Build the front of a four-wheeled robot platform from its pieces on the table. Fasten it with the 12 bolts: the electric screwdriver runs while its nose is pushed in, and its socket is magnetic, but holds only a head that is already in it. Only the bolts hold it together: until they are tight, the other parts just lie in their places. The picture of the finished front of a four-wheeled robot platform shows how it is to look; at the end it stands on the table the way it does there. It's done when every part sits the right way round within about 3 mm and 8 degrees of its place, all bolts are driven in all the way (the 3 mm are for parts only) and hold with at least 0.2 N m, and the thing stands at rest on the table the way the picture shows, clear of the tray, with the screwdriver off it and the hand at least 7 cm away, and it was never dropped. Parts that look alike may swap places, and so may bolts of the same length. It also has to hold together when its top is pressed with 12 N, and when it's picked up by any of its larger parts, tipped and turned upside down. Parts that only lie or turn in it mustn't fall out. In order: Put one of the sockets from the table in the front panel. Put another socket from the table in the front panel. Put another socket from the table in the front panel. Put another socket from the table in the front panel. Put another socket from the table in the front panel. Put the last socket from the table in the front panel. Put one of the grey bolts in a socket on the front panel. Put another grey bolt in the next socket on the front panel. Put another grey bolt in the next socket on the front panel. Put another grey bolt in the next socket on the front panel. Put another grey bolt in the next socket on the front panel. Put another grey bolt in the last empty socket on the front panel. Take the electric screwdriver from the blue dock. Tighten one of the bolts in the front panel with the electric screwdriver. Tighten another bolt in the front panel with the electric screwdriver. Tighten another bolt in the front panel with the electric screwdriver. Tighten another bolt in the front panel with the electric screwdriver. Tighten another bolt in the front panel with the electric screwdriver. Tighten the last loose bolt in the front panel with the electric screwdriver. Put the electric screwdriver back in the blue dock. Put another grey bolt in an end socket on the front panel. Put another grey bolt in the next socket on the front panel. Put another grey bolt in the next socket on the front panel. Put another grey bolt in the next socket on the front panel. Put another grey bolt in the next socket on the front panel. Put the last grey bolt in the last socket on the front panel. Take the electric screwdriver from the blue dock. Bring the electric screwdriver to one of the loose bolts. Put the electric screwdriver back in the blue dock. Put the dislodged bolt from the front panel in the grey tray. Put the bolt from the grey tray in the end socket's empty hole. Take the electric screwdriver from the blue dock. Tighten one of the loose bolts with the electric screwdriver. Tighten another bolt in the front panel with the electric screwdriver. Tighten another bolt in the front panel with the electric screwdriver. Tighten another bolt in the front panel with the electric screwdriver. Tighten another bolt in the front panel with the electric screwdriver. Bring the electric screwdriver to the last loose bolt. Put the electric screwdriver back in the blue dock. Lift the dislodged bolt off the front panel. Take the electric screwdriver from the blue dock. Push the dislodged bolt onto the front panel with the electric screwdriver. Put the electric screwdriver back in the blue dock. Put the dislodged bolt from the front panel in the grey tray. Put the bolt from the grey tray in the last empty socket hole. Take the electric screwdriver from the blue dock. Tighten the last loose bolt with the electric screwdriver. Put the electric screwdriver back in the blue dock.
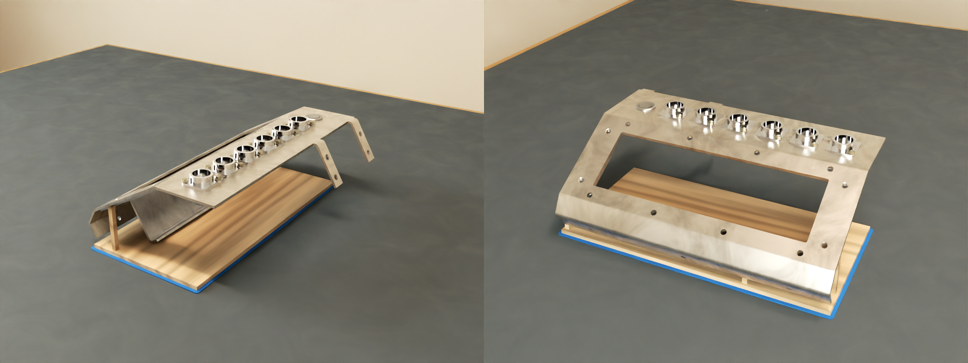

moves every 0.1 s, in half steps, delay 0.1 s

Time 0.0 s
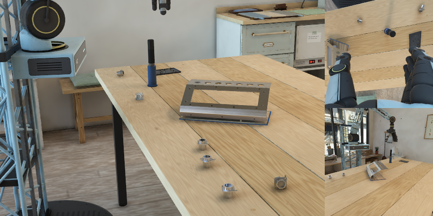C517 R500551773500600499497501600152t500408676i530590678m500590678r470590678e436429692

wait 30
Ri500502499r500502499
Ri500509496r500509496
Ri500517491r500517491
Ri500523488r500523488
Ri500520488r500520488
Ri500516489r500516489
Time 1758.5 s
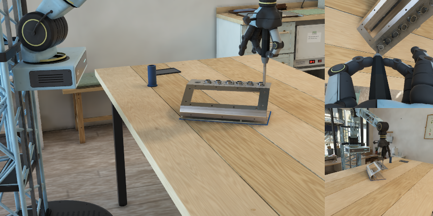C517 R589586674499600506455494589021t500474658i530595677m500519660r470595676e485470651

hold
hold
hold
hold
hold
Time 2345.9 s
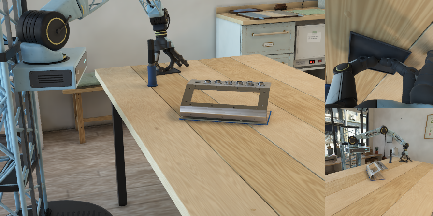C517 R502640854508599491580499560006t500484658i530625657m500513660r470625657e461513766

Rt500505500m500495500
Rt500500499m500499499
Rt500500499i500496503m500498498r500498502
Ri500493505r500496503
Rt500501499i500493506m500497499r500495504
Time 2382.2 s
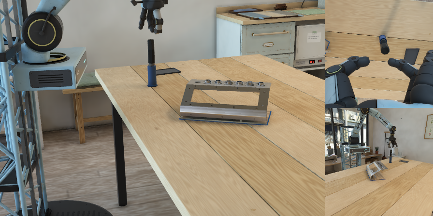C517 R490579786500600499471501596046t500464658i530624657m500534660r470625657e464453688

R490502512
hold
hold
hold
hold
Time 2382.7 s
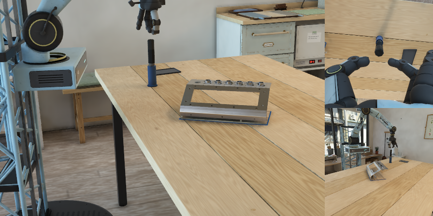C517 R488580789500600499471501596046t500464658i530624657m500534660r470625657e465454691

R500500500
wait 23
R497502500500496500500
R493508499499480502500
R488520498500464503500
R491540498502462501500
R494556498502468501500e539530506
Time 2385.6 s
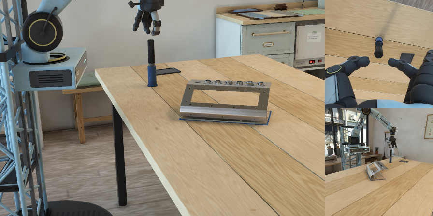C517 R486582789499600499458500591046t500464658i530624657m500534660r470625657e467455691

R496564499500482500500
R498568499
R496568499
R497568500
R499562502e525528521
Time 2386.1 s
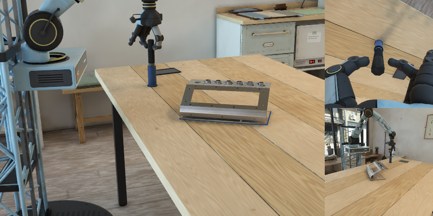C517 R485599789499600499444500583046t500464658i530624657m500534660r470625657e475463695

R497550500
R500534500
R500520500
hold
R501502498
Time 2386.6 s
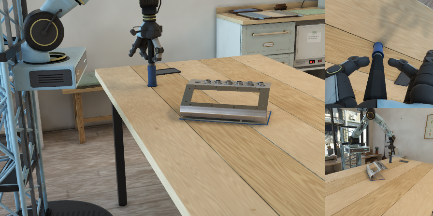C517 R485611789499600499445500583046t500464658i530624657m500534660r470625657e480469700

hold
hold
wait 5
R500502500
R500506500
R500506500
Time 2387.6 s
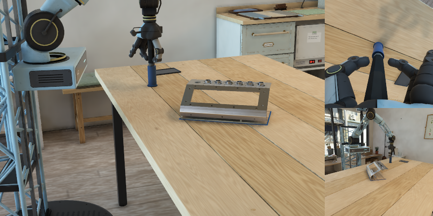C517 R485612789499600500445500583046t500464658i530624657m500534660r470625657e480469700

R500506500
R500506500
R500506500
R498506499
R498506499
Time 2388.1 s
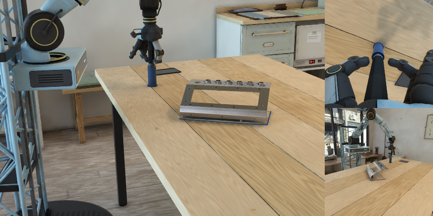C517 R485614789499600500445500583046t500464658i530624657m500534660r470625657e480470701

R500498500
hold
hold
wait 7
R501502498
R501504498502500501500m500499500
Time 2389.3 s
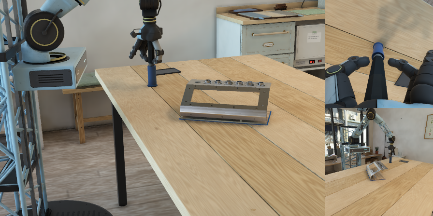C517 R485613789499600500445500583046t500464658i530624657m500534660r470625657e480470701

Rt500504500m500495500
hold
Rm500495500
Rt500505500m500495500
Rt500505500m500495500
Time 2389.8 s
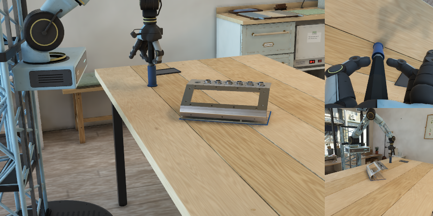C517 R485614789499600500445499583039t500467658i530624657m500529660r470625657e481470701

Rm500495500
Rt500504500m500495500
Rt500503500m500495500
Rt500503500m500495500
Rt500498500m500495500
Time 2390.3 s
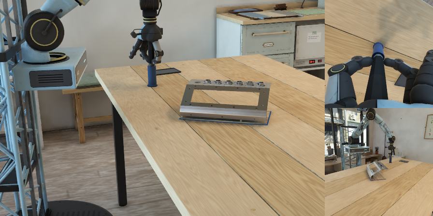C517 R485614789499600500445499583026t500472658i530624657m500522660r470625657e481470701

Rt500503498i500499501m500495497r500499501
Rt500508496i500496504m500488493r500495504
Rt500513494i500492507m500482489r500491507
Ri500491507r500492507
Rt500513494i500492506m500481490r500492506
Ri500492506r500492506
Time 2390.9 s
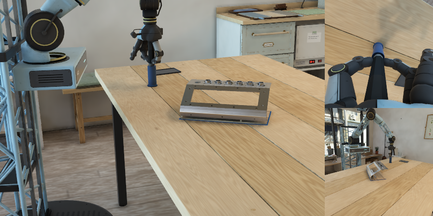C517 R485614789499600500445499583022t500474657i530616664m500519659r470617664e481470701

Ri500492505r500492506
Ri500492505m500480490r500492505
Ri500494504r500493504
Ri500493504r500497502
Rr500496502
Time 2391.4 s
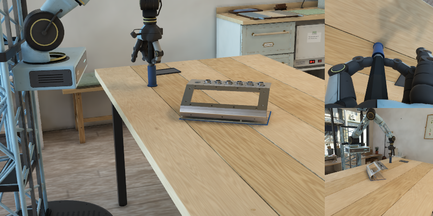C517 R485614789499600500445499583022t500474657i530606671m500519659r470605672e481470701

Ri500497502r500496502
Ri500497501r500497501
Rr500497501
Ri500499500r500496502
Ri500497501r500495502
R500498500i500496502r500495502
R500490500
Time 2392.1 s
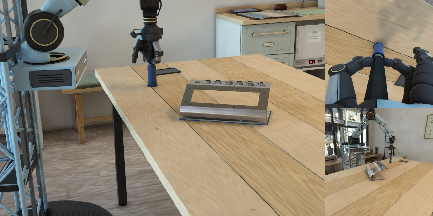C517 R485614789499600500445499583022t500474657i530599674m500519659r470598675e481470701

R500474500t500512494i500497501
R500454500
R500438497
R498430499
R500424500
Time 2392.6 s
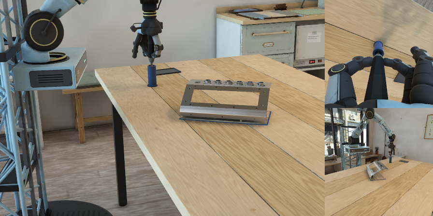C517 R485605789499600500445499583022t500474658i530594676m500519660r470595676e478465697

R500424500
R501430498
R501444498e484484482
R500464500
hold
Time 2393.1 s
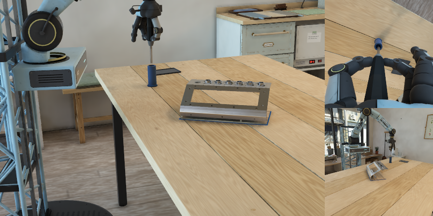C517 R485587789499600501445499583022t500474658i530594676m500519660r470595676e471458690

hold
hold
R500498500
Rm500480489
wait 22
Rt500512495
hold
hold
Rm500480488
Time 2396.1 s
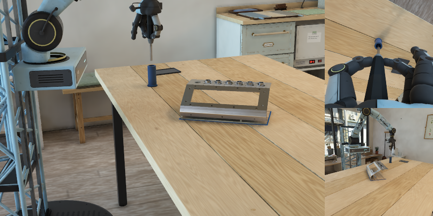C517 R485585789499600500445499583022t500474658i530594676m500519660r470595676e470458690

R504492495t500512494
R509484489
R519476474
R530472458
R543470442500502500500
R551470433
